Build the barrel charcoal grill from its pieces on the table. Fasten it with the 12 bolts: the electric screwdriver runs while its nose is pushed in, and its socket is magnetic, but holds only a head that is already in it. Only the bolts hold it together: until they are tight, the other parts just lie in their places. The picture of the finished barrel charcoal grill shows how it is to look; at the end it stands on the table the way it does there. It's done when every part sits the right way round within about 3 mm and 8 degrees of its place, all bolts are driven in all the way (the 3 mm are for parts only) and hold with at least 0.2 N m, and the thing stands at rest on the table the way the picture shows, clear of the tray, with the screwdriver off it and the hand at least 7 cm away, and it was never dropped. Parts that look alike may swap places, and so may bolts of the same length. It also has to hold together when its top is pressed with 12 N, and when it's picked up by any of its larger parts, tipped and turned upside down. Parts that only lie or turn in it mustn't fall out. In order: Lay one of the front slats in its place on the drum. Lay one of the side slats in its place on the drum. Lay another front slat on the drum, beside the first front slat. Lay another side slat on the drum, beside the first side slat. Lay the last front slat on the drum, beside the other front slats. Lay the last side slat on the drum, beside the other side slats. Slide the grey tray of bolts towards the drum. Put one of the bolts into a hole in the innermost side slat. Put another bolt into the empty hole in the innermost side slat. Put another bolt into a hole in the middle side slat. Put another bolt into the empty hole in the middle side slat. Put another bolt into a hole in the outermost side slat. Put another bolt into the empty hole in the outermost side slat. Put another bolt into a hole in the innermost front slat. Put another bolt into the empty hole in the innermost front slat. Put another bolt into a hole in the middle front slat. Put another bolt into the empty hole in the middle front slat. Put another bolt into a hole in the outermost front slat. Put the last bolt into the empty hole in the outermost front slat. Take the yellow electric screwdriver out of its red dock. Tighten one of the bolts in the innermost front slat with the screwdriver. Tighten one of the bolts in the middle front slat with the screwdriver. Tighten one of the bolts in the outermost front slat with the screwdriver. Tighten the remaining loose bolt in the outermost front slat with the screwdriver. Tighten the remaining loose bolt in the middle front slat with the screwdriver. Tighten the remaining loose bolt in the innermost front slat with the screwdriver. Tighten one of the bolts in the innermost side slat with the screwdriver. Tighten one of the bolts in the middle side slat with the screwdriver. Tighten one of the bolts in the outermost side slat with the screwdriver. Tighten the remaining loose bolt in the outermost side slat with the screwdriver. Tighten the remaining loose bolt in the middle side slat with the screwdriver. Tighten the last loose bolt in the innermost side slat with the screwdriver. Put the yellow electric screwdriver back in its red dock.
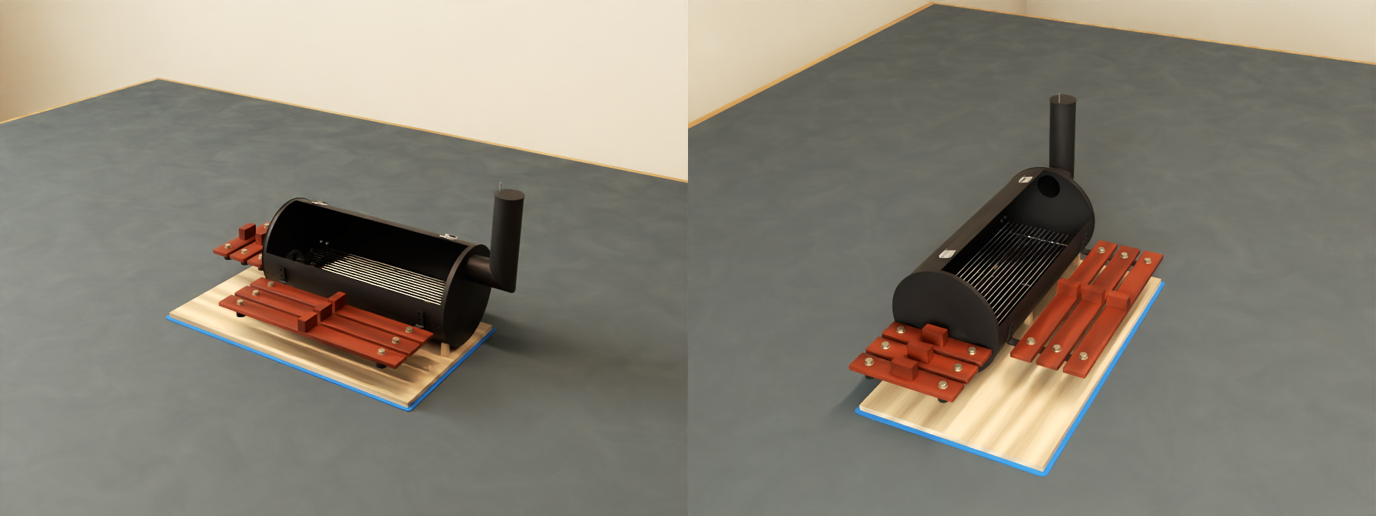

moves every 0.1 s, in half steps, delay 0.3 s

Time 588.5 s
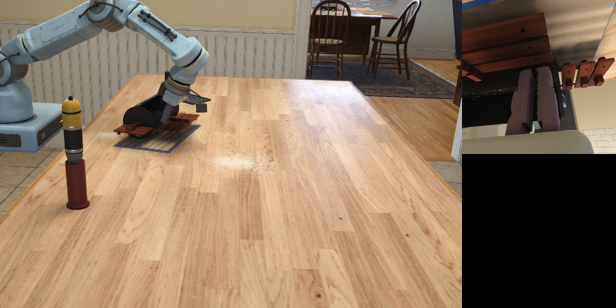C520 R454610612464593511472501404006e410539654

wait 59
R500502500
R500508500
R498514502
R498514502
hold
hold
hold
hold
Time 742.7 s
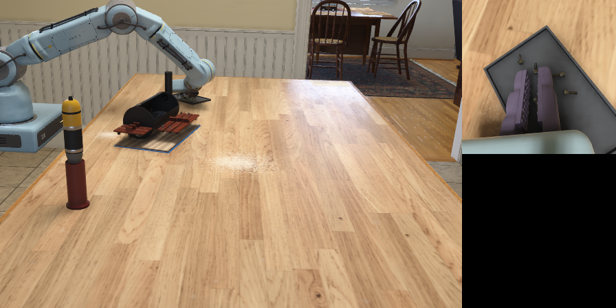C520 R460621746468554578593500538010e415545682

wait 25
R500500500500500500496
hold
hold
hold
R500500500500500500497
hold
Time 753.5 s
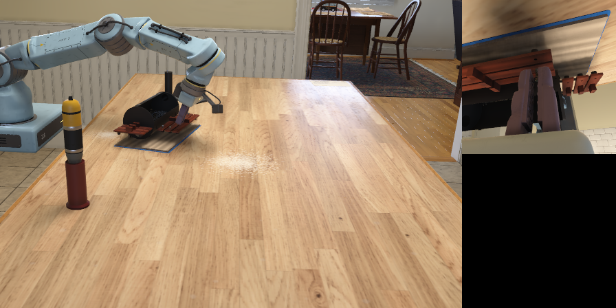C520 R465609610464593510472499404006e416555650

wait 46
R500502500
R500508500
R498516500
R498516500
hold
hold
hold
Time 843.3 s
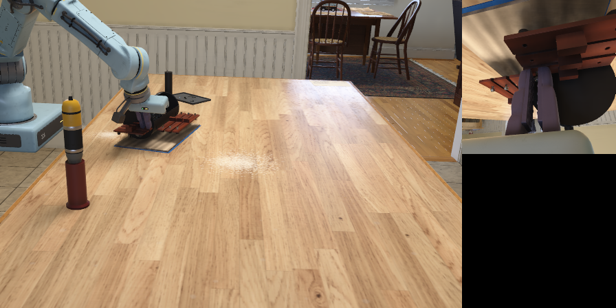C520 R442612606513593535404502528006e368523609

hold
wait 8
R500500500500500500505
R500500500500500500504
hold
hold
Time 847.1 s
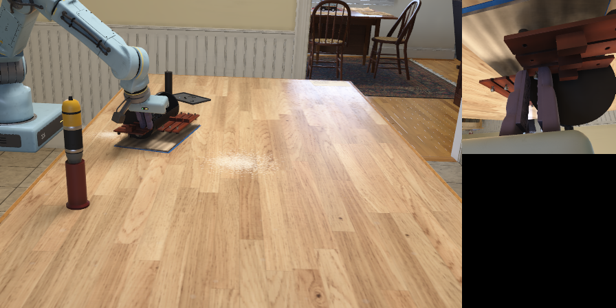C520 R442612606513593535404502528010e368523609

hold
hold
hold
hold
hold
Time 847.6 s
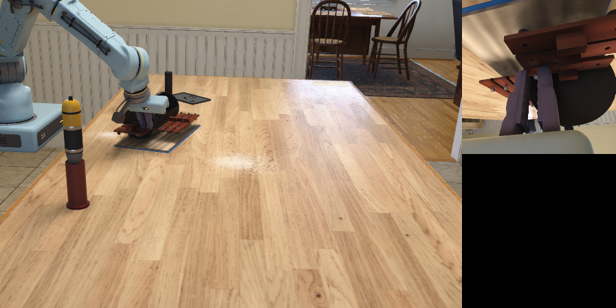C520 R442612606513593535404502528010e368523609

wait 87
R500498500
R498490500
R498480500
R496474500498506500500
R496470502496514502500
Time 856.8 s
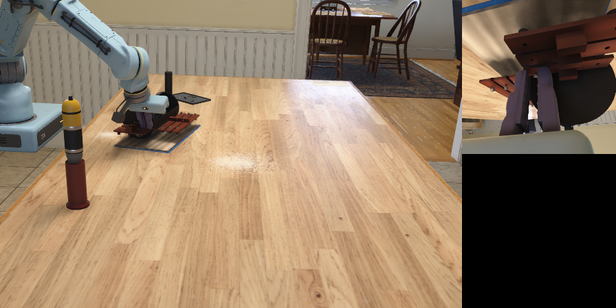C520 R442612606513593535404502528010e368523609

R494454504492526504500
R492436506488536504500
R484418511486544506500
R477408517486550510500
R469408523486552512500
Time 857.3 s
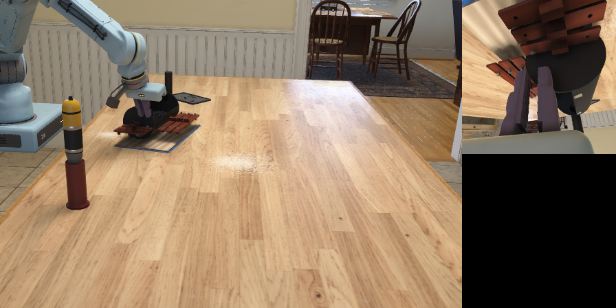C520 R441602607516594529409502542010e366517615

R463414531486554512500
R457422539488552514500
R452428548491552516500
R448434556493554518500
R446442562495554518500
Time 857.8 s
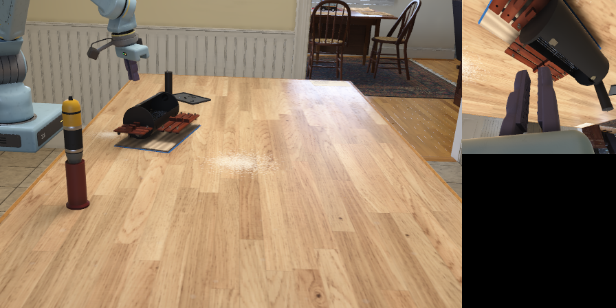C520 R432578613516598509439502579010e357498637

R446452564497552518500
R444456570497554520500
R449460580499552520500
R453464586501552520500
R455472592505554520500
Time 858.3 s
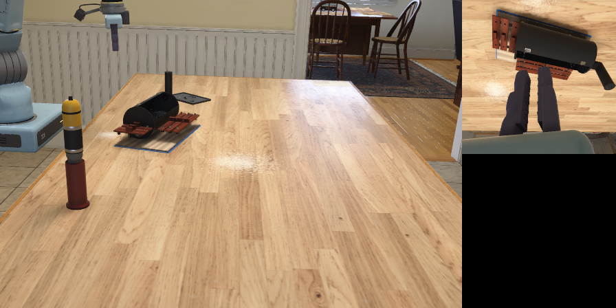C520 R418562629501600499486501599010e346488658

R461482591507552520500
R471490597507552520500
R480494607509554520500
R490502606511552518500
R500508604513552516500
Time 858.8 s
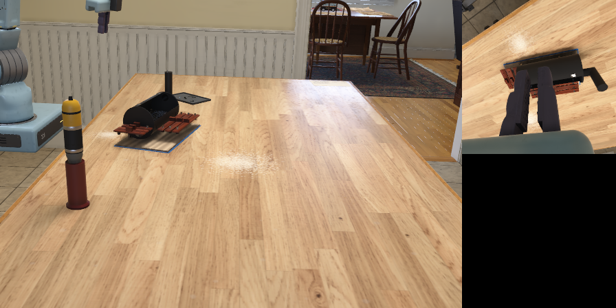C520 R406554653485599505536501593010e337485669

R510514606514552514500
R518518603516552511500
R527522601516554511500
R537528595518554509500
R545534591518552507500
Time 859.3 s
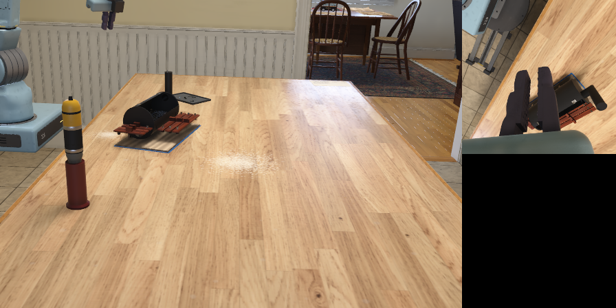C520 R405555682478594525577501564010e337485672

R549538584518552505500
R557544582520554503500
R561546578520554501500
R566548572520554499500e548514494
R568550564520554497500
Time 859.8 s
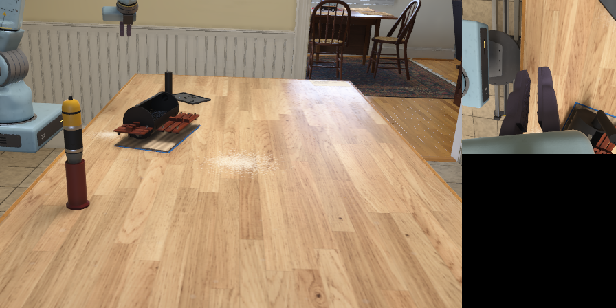C520 R416564707490587548598501519010e346487672

R572556560520554495500
R572558558518552493500
R564554544514546492500
R553550532512540492500e557530478
R547546526510536492500e568540450
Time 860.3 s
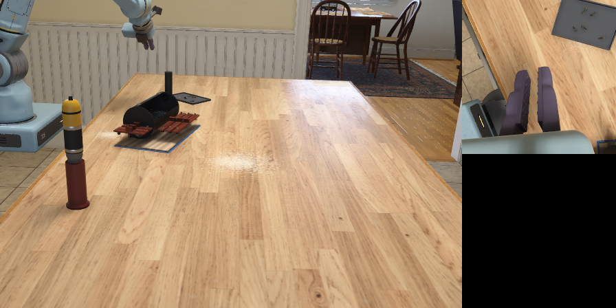C520 R434577725519577560595501468010e359491672

R539538517508528494500
R526530513506520496500
R520524509504516496500e575576399
R522520507504518496500
R524516507506518494500
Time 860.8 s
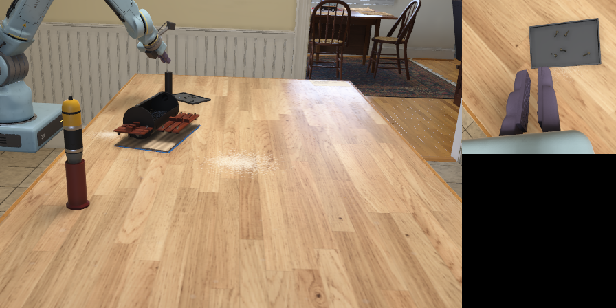C520 R447590733544570556578500438010e380503660

R522520511506518494500e547558470
R526536511506524494500e550558494
R531552515508532492500e559564514
R534562513508538490500e559560534
R530566511508540488500e556558548
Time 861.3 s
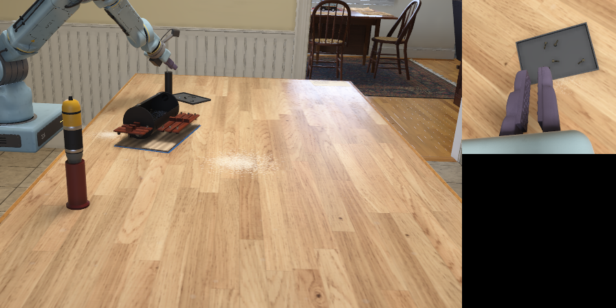C520 R453596735556566551567500426010e393518647

R526568509506538488500
R518552505504528490500
R508532502502518494500
R502516500500510496500
R500506500
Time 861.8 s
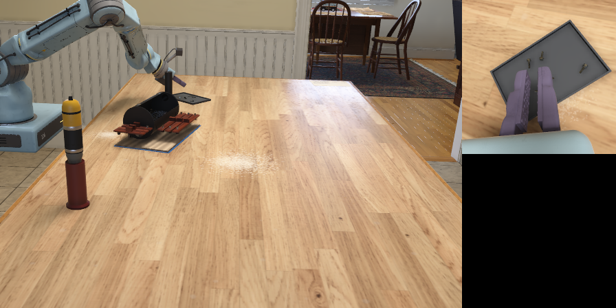C520 R461612738576556532539500408010e408535655

hold
hold
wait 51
R506504502
R520514507
R534526511e515522516
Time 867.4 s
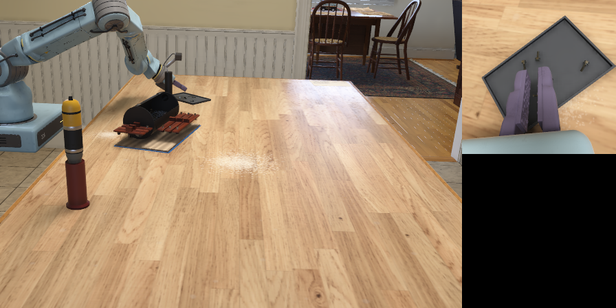C520 R462615738579554528533500406010e411540659

R534526511
R520516507
hold
hold
R500500500
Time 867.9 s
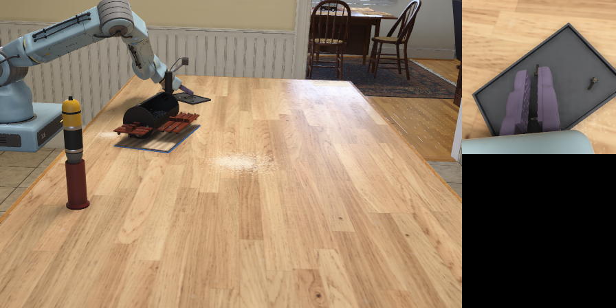C520 R469620741579554527533500406010e414545662

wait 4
R502502500
R506506502e500500506
R508512502
hold
hold
R500500500
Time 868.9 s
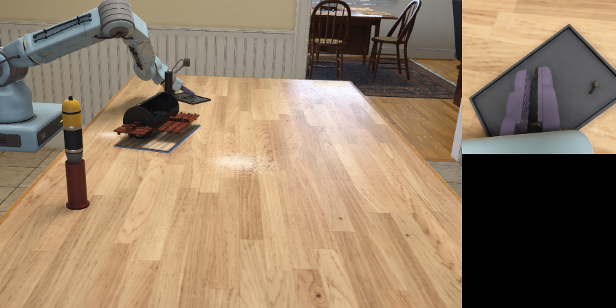C520 R469621741579554528533500406010e414545663

hold
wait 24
R500500500500500500497
hold
hold
R500500500500500500497
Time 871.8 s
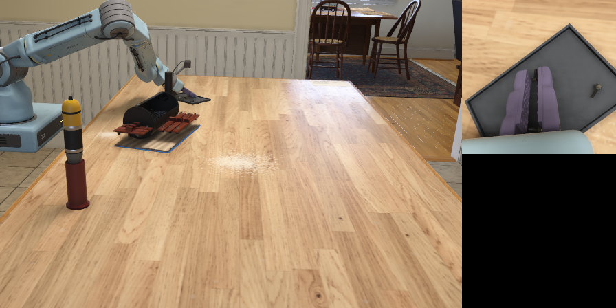C520 R470622741579554528533500406010e415546663

hold
hold
hold
hold
hold
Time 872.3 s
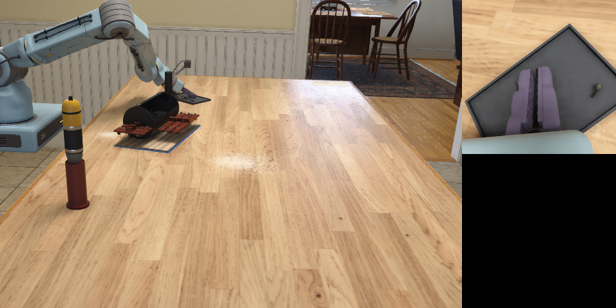C520 R470622741579554528533500406006e415546663

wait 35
R500498500
R500490500
R498482500500498502500
R494480498500492502500
R490478496498484504500
R478472491496472508500
R467464485494460512500
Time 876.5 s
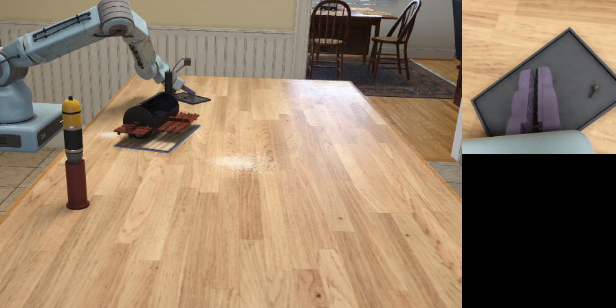C520 R470619741579555529534500406006e414544663

R457464477490452514500e452440452
R449466472488450514500
R449472470488452512500e447434476
R451476470490454512500
R455480468490456510500
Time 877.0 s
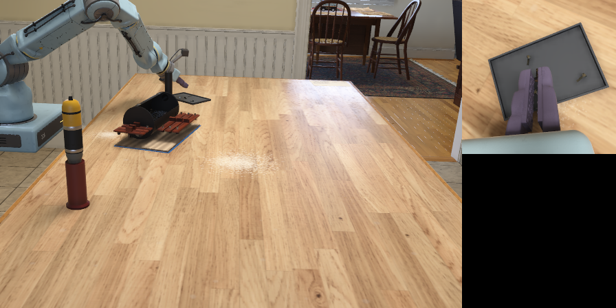C520 R460610736557565550567500426006e402528651

R453480464488454508500
R451482458486452508500
R448484450484448507500
R444486446480444507500
R444488436478442505500
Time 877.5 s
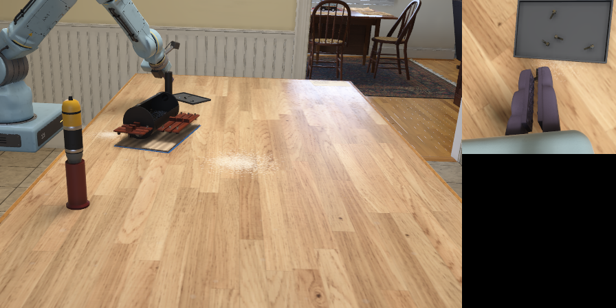C520 R448605727529574561590500457006e390513655

R444488432478440503500
R450490428478440501500
R453490426478438499500
R459492423480440497500
R463492423480440495500
